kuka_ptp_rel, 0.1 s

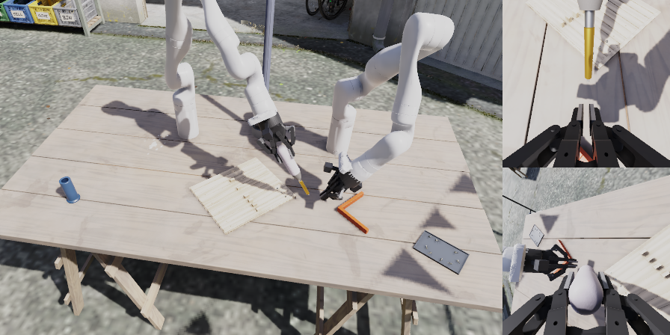R joints 41 21 -15 111 18 12 112, 397 122 226, 34 49 -80, 11 -87 -49, 35. L joints -31 39 -15 122 -38 38 143, 402 280 66, 0 -56 -83, -100 0 0, 8. Camera 1323 159 1017, -72 -12 -68, -16 99 0

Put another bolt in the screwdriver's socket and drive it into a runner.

R: PTP_REL {A1 3.31, A2 0.34, A3 1.85, A4 -2.65, A5 1.27, A6 5.11, A7 -1.87}
R: GRIP(25.4)
L: PTP_REL {A1 0.23, A2 -0.53, A3 1.57, A4 -1.62, A5 2.07, A6 1.67, A7 -1.48}
L: GRIP(9.0)
